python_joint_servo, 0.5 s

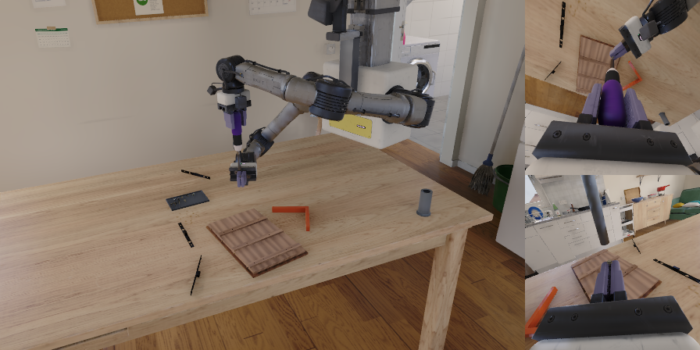R joints 22 39 -41 115 50 -12 -5, 522 -96 136, 65 76 1, 76 -65 0, 2. L joints 105 0 -84 70 102 -101 -16, 527 -92 350, 0 0 -100, -100 -3 0, 35. Torso joints 420. Base. Camera 1201 984 763, -52 -73 -43, -80 60 -4
right.servo_j([0.390, 0.674, -0.715, 2.004, 0.864, -0.211, -0.085])
right.gripper.move(0.002)
left.servo_j([1.830, -0.004, -1.465, 1.221, 1.785, -1.761, -0.287])
left.gripper.move(0.035)
torso.move(0.420)
base.move(0.000, 0.000, 0.000)

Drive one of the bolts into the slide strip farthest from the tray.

right.servo_j([0.392, 0.674, -0.712, 2.007, 0.864, -0.216, -0.083])
right.gripper.move(0.000)
left.servo_j([1.814, 0.006, -1.492, 1.249, 1.782, -1.726, -0.276])
left.gripper.move(0.001)
torso.move(0.418)
